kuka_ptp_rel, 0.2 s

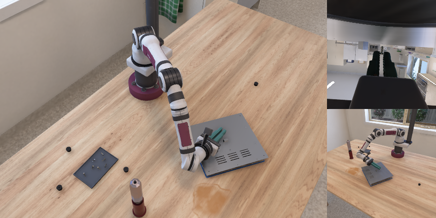R joints 32 77 63 15 116 -5, 425 -37 57, 0 95 -33, -100 0 0, 6. Camera 638 -694 986, -39 50 -77, 78 62 1

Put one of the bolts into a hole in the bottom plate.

PTP_REL {A1 0.00, A2 0.25, A3 -0.21, A4 0.02, A5 -0.04, A6 -0.01}
GRIP(0.3)
